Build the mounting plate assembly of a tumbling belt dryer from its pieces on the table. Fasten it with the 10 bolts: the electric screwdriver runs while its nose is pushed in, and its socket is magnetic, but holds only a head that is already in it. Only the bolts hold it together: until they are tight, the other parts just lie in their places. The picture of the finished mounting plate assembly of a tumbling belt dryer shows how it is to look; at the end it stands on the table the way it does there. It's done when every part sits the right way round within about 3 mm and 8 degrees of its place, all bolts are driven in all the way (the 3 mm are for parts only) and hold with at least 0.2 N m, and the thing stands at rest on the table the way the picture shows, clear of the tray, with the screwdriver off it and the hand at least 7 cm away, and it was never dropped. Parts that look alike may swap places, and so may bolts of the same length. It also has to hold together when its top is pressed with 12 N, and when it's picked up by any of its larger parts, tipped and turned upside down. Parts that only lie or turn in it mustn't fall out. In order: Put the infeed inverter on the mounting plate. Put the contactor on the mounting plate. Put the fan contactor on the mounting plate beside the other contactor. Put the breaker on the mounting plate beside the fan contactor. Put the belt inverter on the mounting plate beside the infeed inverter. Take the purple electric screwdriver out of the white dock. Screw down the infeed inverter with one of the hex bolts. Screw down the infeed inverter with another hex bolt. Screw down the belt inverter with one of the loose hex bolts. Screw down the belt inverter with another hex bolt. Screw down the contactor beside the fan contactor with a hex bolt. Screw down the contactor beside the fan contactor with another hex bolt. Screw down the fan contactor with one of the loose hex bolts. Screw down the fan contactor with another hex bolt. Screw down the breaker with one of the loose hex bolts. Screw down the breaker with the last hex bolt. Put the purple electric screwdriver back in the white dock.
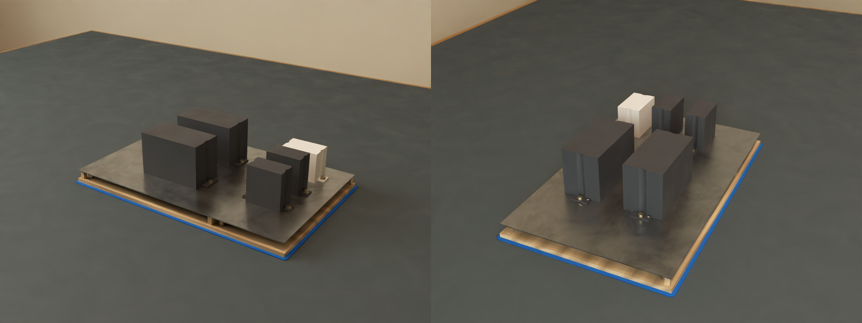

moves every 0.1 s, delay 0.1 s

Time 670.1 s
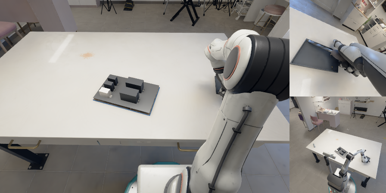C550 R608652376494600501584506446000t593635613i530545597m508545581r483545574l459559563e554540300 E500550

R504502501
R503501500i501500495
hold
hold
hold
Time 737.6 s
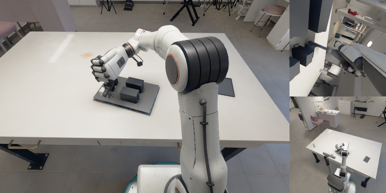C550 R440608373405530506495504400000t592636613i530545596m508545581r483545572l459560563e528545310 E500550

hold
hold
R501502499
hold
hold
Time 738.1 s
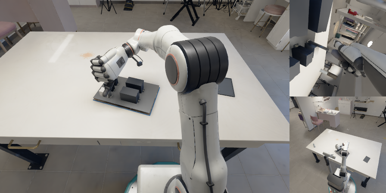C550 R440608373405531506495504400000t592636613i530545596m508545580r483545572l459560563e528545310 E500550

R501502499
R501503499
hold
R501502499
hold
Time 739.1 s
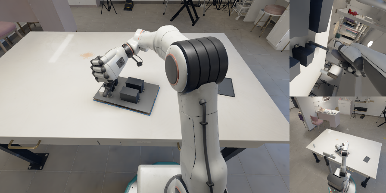C550 R440608373405531506495504400000t592636613i530545596m508545580r483545572l459560563e528545310 E500550

hold
hold
hold
hold
R501503499
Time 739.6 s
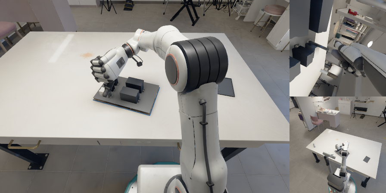C550 R440608373405531506495504400000t592636613i530545596m508545580r483545572l459560563e528545310 E500550

hold
hold
hold
hold
hold
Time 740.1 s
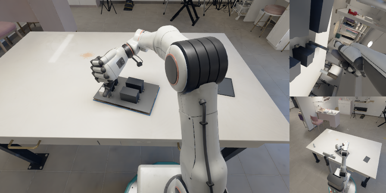C550 R440609373405531506495504400000t592636613i530545596m508545580r483545572l459560563e528545310 E500550

hold
R501503499
hold
hold
hold
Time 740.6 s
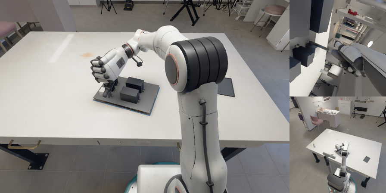C550 R440609373405531506495504400000t592636613i530545596m508545580r483545572l459560563e528545310 E500550

hold
hold
hold
R502503499
hold
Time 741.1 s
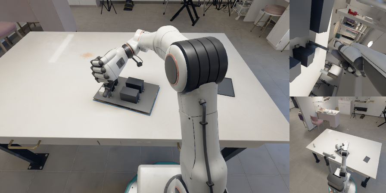C550 R440609373405531506495504400000t592635613i530545596m508545580r483545572l459560563e528545310 E500550

hold
hold
hold
hold
hold
R501503499
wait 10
R502501499
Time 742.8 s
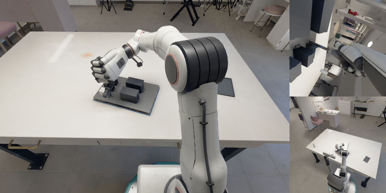C550 R440609373405531506495504400000t592635613i530546596m507545581r483545572l459560563e528545310 E500550

R503499499
R503497499
R503495499
R503493499
R503489499
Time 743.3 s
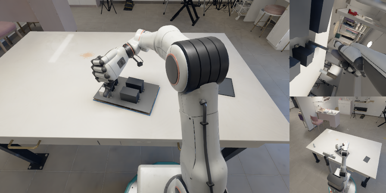C550 R440608373405529506495504400000t592635613i531546596m508545581r483545572l459560563e528545309 E500550

R502490498
R501496499500500498500
hold
hold
hold
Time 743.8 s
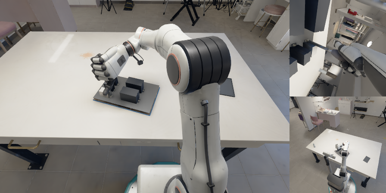C550 R441606373405530506495504400000t592635613i531546596m508545581r483545572l459560563e529545309 E500550

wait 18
R501496498
R502493498
R503488498
R504483499
R507476496501500499500
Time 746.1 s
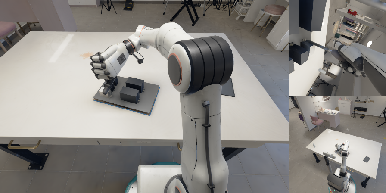C550 R441602373405530506495504400000t592635613i531546596m508545581r483545572l459560563e529544308 E500550

R510470492504499497500
R515475485510497493500
R521488478517495488500
R525501473521493486500
R527509472522491484500
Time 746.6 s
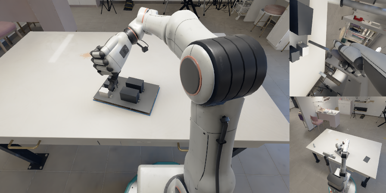C551 R450594364409541509503527404000t592635613i531546596m508545581r483545572l459560563e533535291 E500550

R529516473521488483500
R532519474519487483500
R537522476518485482500
R540522478517484482500
R542523480515483482500
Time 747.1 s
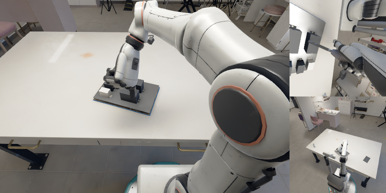C550 R466604352420559508531553421000t592635613i531546596m508545581r483545572l459560563e537531275 E500550

R544523481513482482500
R545522484511482482500
R546519486510482482500
R548518488508482483500
R549517491507481483500
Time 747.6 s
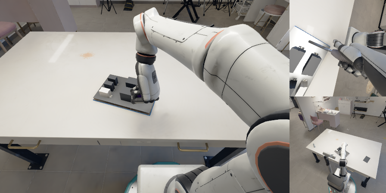C550 R494618342440580500571554455000t592635613i531546596m508545581r483545572l459560563e543530257 E500550

R550515493506482483500
R551512494505482484500
R553510495503482484500
R553508498503482484500
R553506499502481483500
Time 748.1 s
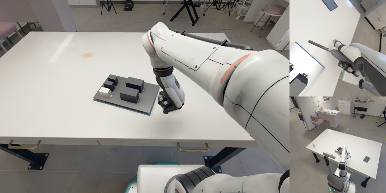C550 R522625339463592491592536487000t592635613i531546596m508545581r483545572l459560563e546531248 E500550

R554504500501481483500
R554502503500482484500
R553499505499482484500
R552496506498482484500
R552495507498482484500
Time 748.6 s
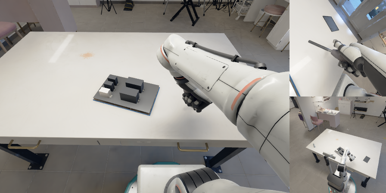C550 R552626340492598482597512520000t592635613i531546596m508545581r483545572l459560563e545532242 E500550

R553493510497481483500
R551490512496481483500
R550488514495480483500
R550487516495480483500
R549486518494480482500
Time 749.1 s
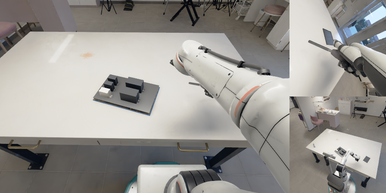C550 R578622346522595476586493550000t592635613i531546596m508545581r483545572l459560563e543533241 E500550

R546484520493480482500
R542483522492480482500
R542482524491480482500
R538482526490480482500
R535482528489479482500
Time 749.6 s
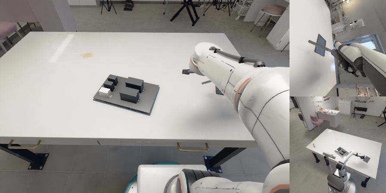C550 R606612359561575475555482581000t592635613i531546596m508545581r483545572l459560563e540531249 E500550

R529484528489480482500
R526485528489481482500
R523486530488481482500
R521488530487481483500
R517494529487482484500
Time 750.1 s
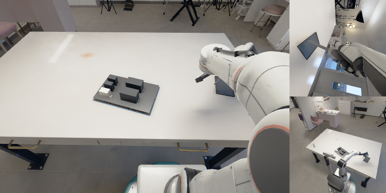C550 R621604373585549483524491597000t592635613i531546596m508545581r483545572l459560563e540530256 E500550

R512502526488485485500
R507509518492489490500
R503514508497494496500
R501513501500497499500
R500509499
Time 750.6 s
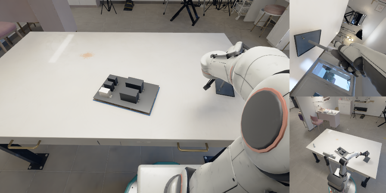C550 R626607383595530494505504600000t592635613i531546596m508545581r483545572l459560563e543530267 E500550

R499504499
hold
R500500500500500502500
hold
hold
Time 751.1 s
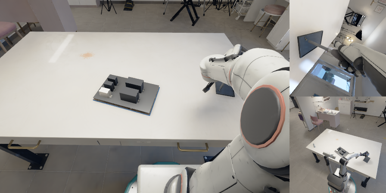C550 R626608383595531494505504600000t592635613i531546596m508545581r483545572l459560563e543530267 E500550

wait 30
R500500499
R500502500
R500503500
R500504500
R499503499
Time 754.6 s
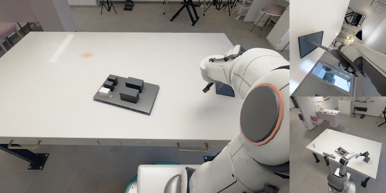C550 R626610383595531494505504600000t592635613i531546596m508545581r483545572l459560563e543530268 E500550

R500501499
R500500499
R500500500500500502500
R500500500
R500500499
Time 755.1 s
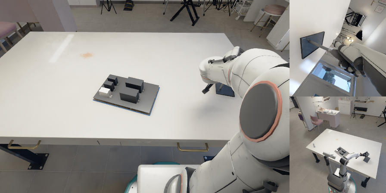C550 R626611383595532494504504600000t592635613i531546596m508545581r483545572l459560563e543530269 E500550

hold
R499500499
R500500500
R500500500
R500499499
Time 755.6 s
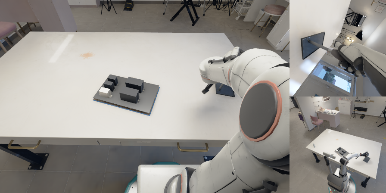C550 R626612383595532494504504600000t592635613i531546596m508545581r483545572l459560563e543530269 E500550

hold
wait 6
R500499500
R501500500
R502500501
R502500501
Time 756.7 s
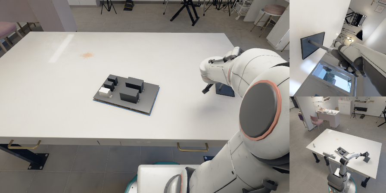C550 R626612383595532494504504600000t592635613i531545596m508545581r483545572l459560563e543530269 E500550

R502500501501502500500
R502500501501504500500
R501500504500507500500
R502499506500510500500
R502499507500512499500
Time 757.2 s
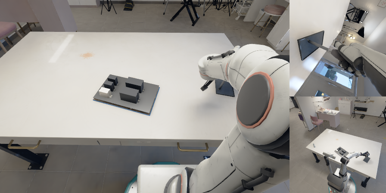C550 R627612385594533488512504599000t592635613i531545596m508545581r483545572l459560563e544531273 E500550

R501500507500513499500
R500500507500513500500
R501499507500514500500
R501499507500514500500
R501499508500513499500
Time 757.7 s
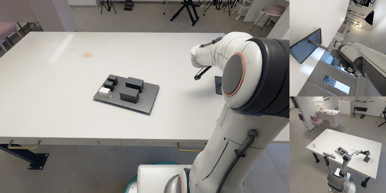C550 R628612387588533465536504593000t592635613i531545596m508545581r483545572l459560563e546534287 E500550

R500499508500513499500
R499499508500514500500
R500499508500514500500r500502497
R500499508500513499500
R499499508500513499500
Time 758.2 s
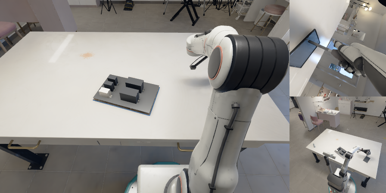C550 R627612391575532442560504580000t592635613i531545596m508545581r483545571l459560563e548543307 E500550

R499499509500513500500
R499499509500513500500
R499498508500513499500
R498498508500512499500
R497499508500512499500
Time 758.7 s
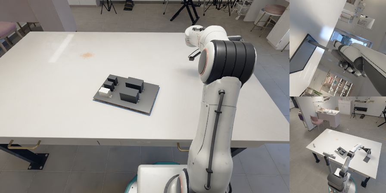C551 R626612394561532427576504565000t592635613i531545596m508545581r484545571l459560563e549552319 E500550

R497499506500510500500
R496499504500508500500
R497499502500506500500
R497500502500504500500
hold
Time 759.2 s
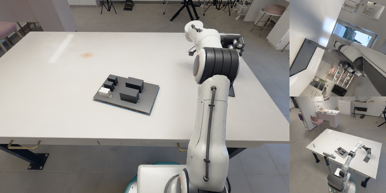C551 R623612397549532419585505553000t592635613i530545596m508545581r484545571l459560563e551562329 E500550

R499499501
hold
R499499499
hold
hold
hold
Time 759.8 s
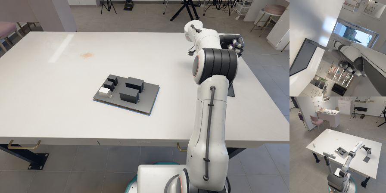C551 R623611396548531418585505552000t592635613i530545596m508545581r484545571l459560563e551563330 E500550

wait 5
R499499499
R499497499
R499496499
R500493499
R500492499
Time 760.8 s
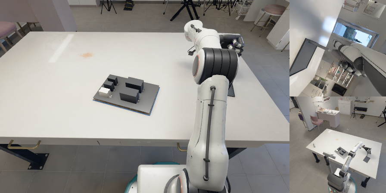C551 R623611396548531418585505552000t592635613i531545596m508545581r484545571l459560563e551563330 E500550

R502489497503500501500
R506487494505499504500
R514489489509498510500
R523498483514496516500
R527506480517495519500
